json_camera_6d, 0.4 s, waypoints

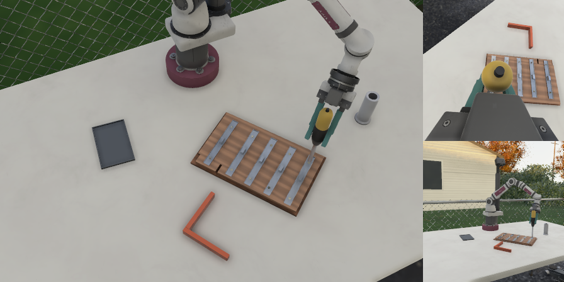R 262 -7 1111, -31 88 36, -87 -42 28, 33. Camera 1071, 0 -56 -83
{"arm": {"position": [0.262, -0.007, 1.111], "rotation": [-0.392, 0.223, -0.893, -0.866, -0.418, 0.276], "gripper": 0.033}}

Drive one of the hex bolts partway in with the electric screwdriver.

{"arm": {"position": [0.262, -0.004, 1.115], "rotation": [-0.392, 0.223, -0.893, -0.866, -0.417, 0.276], "gripper": 0.000}}
